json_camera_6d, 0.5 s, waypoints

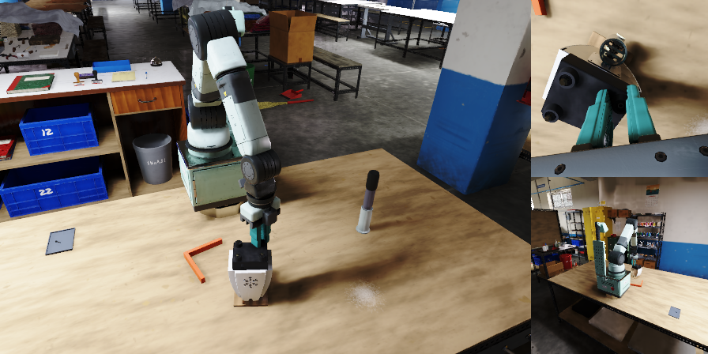R -14 166 940, -1 86 52, 74 -34 58, 20. Camera 797, 1 -86 -52
{"arm": {"position": [-0.014, 0.166, 0.940], "rotation": [-0.669, -0.392, 0.631, 0.743, -0.338, 0.578], "gripper": 0.020}}

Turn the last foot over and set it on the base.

{"arm": {"position": [-0.014, 0.167, 0.941], "rotation": [-0.667, -0.391, 0.634, 0.745, -0.337, 0.576], "gripper": 0.019}}
